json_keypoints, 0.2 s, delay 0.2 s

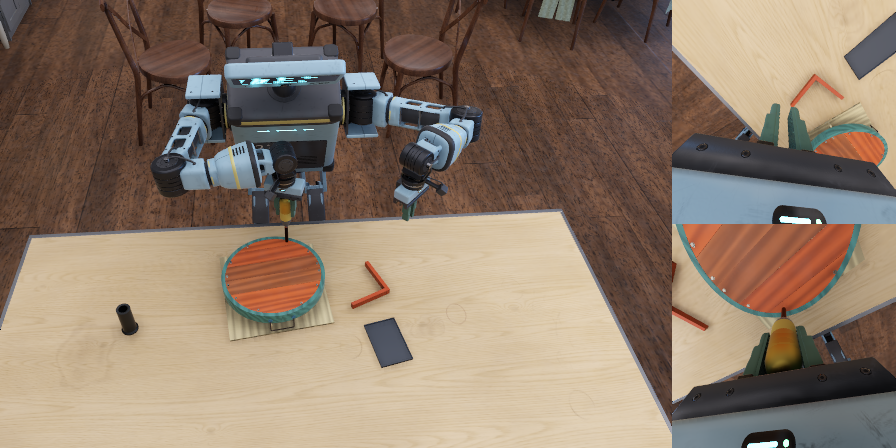R 374 -14 208, 0 0 -100, -29 -96 0, 35. L 461 340 256, 0 0 -100, 71 -71 0, 13. Base. Camera 1692 -21 1495, -69 8 -71, 10 100 3
{"right": {"points": [374.1, -13.7, 327.7, 382.2, 12.4, 207.6, 366.4, -39.9, 207.7]}, "left": {"points": [461.3, 339.2, 375.9, 472.9, 327.9, 255.8, 449.5, 351.3, 255.9]}, "base": [0.0, 0.0, 0.000]}

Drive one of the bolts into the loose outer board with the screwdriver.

{"right": {"points": [376.3, -21.7, 343.5, 382.2, -1.8, 223.6, 370.6, -40.5, 223.4]}, "left": {"points": [461.9, 339.1, 375.9, 473.4, 327.8, 255.8, 450.1, 351.1, 255.9]}}
